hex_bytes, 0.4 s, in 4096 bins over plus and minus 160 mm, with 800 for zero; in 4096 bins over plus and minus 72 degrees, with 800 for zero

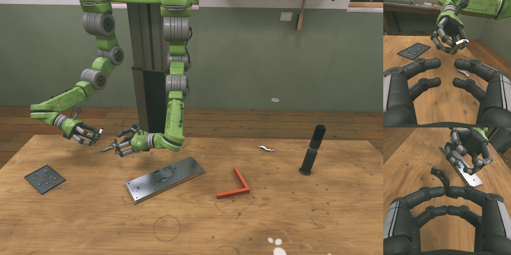R -397 609 827, 88 44 -17, 3 -41 -91, 4, tips 18 -10 131, 18 10 131, -18 6 129, -18 -6 129. L -300 592 791, -94 23 26, 24 -7 97, 19, tips 18 18 131, 18 -17 131, -18 -18 131, -18 18 131. Base. Camera 717, 1 55 84, 100 -1 0

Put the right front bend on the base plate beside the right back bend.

87285D8817D28B39A0FFF80080080080080080080080080080080080086A83F9217E98946FDD7D800800800800800800800800800800800800800800800
